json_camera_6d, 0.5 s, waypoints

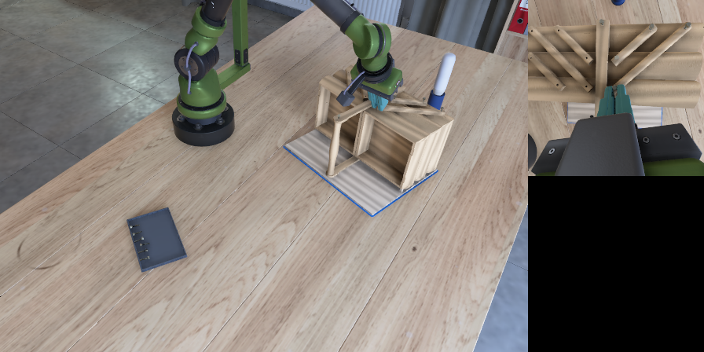R 262 -168 1014, 30 37 88, 76 46 -45, 6. Camera 1533, 1 -72 -69
{"arm": {"position": [0.262, -0.168, 1.014], "rotation": [0.573, -0.807, 0.144, 0.764, 0.463, -0.448], "gripper": 0.006}}

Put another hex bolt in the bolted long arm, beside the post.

{"arm": {"position": [0.263, -0.165, 1.017], "rotation": [0.572, -0.807, 0.147, 0.766, 0.462, -0.447], "gripper": 0.000}}
